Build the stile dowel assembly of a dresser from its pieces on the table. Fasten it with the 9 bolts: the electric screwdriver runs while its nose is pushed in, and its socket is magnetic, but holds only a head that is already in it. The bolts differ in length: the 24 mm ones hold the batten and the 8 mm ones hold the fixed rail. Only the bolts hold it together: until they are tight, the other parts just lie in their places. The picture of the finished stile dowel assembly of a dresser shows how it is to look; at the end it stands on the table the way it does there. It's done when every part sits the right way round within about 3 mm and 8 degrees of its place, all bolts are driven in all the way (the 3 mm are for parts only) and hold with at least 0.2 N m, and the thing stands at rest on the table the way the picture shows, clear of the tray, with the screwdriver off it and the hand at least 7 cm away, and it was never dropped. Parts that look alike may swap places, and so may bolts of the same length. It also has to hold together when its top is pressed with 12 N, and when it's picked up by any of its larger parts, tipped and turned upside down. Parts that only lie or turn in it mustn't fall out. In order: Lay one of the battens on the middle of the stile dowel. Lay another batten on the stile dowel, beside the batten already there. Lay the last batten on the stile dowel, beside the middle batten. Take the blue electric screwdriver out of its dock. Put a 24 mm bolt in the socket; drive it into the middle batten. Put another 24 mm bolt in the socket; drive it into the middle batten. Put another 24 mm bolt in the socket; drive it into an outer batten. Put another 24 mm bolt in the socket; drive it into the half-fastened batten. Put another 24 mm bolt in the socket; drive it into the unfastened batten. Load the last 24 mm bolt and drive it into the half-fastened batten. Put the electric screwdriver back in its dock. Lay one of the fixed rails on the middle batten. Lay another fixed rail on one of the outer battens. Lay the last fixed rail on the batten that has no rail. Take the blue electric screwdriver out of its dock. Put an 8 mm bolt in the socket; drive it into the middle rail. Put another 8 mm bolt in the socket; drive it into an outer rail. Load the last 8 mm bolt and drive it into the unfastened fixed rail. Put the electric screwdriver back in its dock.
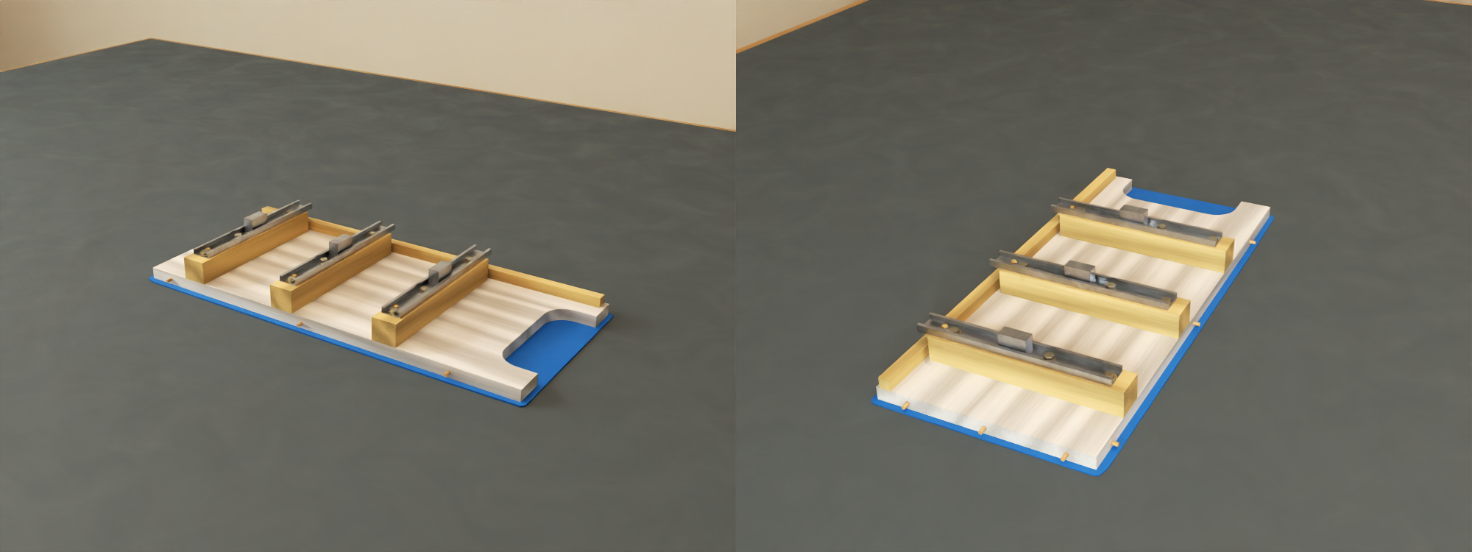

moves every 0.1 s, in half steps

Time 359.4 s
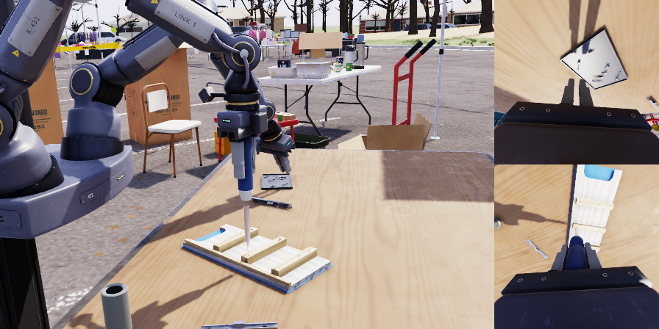C516 R493571472500600499551500586031e427470463 L524608604533589533430500571009e468493555

R497504500
R499504498
hold
R499500498
R497498500
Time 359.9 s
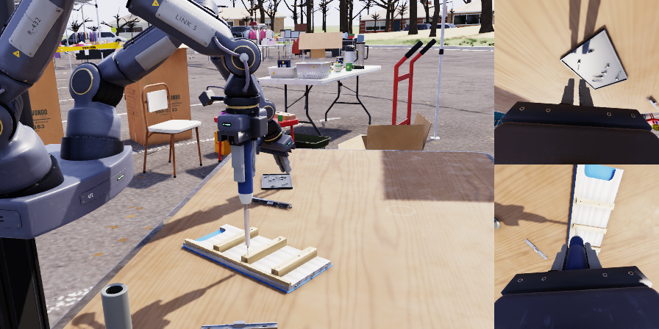C516 R493572472500600500551500586031e428470463 L524608604533589533430500571009e468493555

R497498500
hold
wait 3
R497498500
R497506500
R497514500
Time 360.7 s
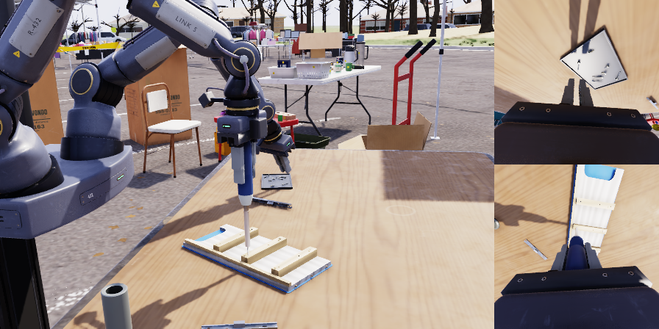C516 R493573472500600500551500586031e428471463 L524608604533589533430500571009e468493555

R499516498
R497510500
R497508500
R498508501
R497508500
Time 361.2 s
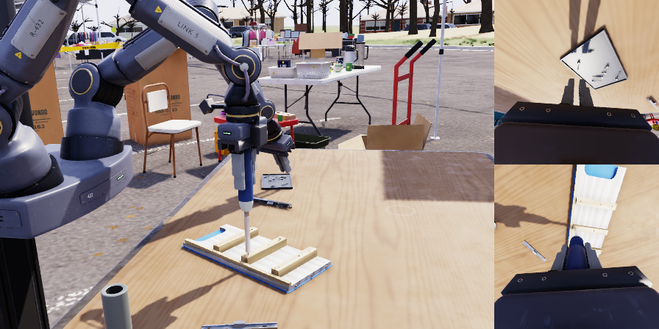C516 R493576472500600499551501586031e430472464 L524608604533589533430500571009e468493555

hold
hold
R497504500
hold
R497506500
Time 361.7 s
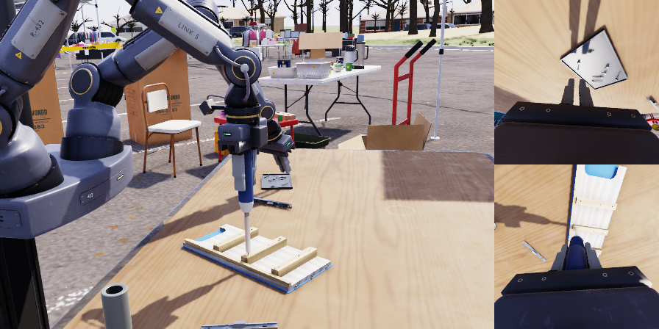C516 R493577472500600499551501586031e430472464 L524608604533589533430500571009e468493555

hold
hold
hold
hold
hold
